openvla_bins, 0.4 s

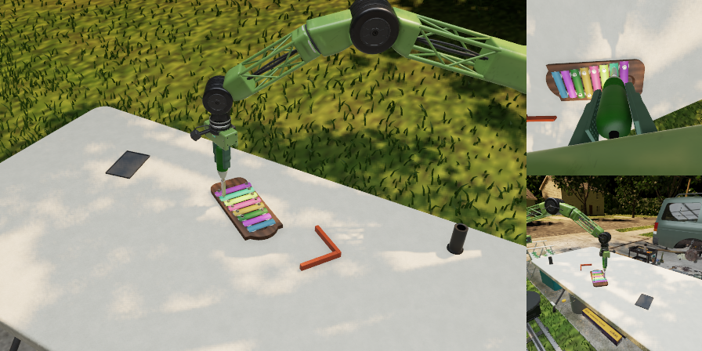R -127 -34 1696, 0 81 59, -63 -46 63, 36. Base. Camera 1123, 1 -81 -59

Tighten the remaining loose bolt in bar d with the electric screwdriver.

129 128 128 128 174 162 50 128 128 128
